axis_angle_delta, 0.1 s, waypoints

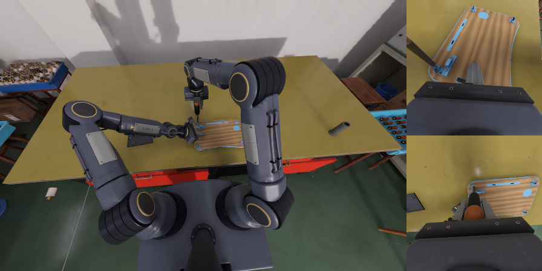R 543 -17 172, 2 0 -100, 1 -100 0, 34. L 458 -38 26, 21 -74 -63, -96 -27 0, 0. Base. Camera 40 -5 718, 51 -5 -86, -9 -100 0

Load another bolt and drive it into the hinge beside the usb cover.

right position: 0.0 0.0 0.0; gripper: 2.4
left position: 0.0 0.0 -0.5; rotation: -0.04 0.66 -0.75 0.9; gripper: 0.1
base: 0.0 0.1 0.0
